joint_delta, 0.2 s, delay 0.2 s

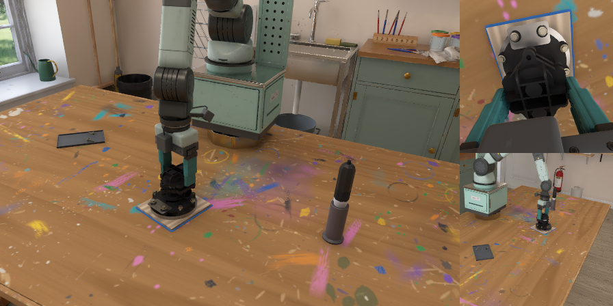R joints -7 47 3 113 -7 21 30, 433 44 92, 0 0 -100, -25 -97 0, 73. Camera 1057 463 545, -80 -37 -47, -43 90 3

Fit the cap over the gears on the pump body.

R504501500501500496497490
